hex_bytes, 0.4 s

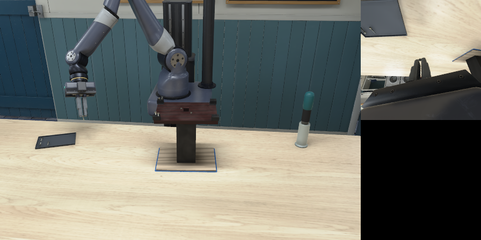R -378 526 1170, 16 79 -59, 89 14 43, 6. Base. Camera 649, 0 43 90, 100 1 0

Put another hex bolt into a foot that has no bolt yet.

48DB1A76D7B7A1365BFFF800800800
